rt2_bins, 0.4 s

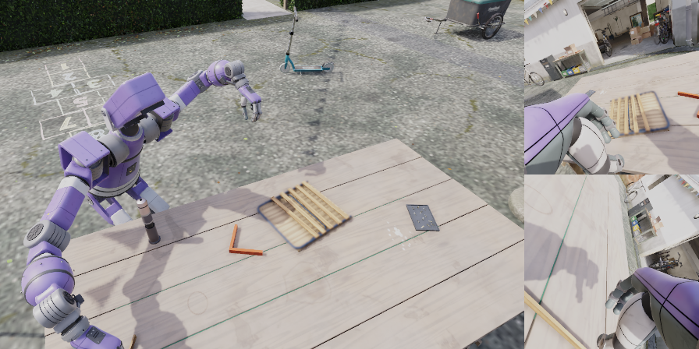R 608 -613 122, 18 -37 -91, 90 44 0, 37, tips 15 21 124, 24 73 125, 7 73 125, -10 40 66. L 430 390 312, 7 -23 -97, -99 8 -9, 24, tips 15 -27 124, 24 -66 125, 7 -67 125, -10 -40 66. Base. Camera 1127 -690 1063, -39 66 -64, 87 50 -1

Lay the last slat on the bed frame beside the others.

0 128 128 112 128 128 128 156 128 128 128 128 128 128 128 128 128 128 128 128 128 128 128 128 128 128 192 128 128 128 128 128 128 128 128 128 128 128 128 128 128 128
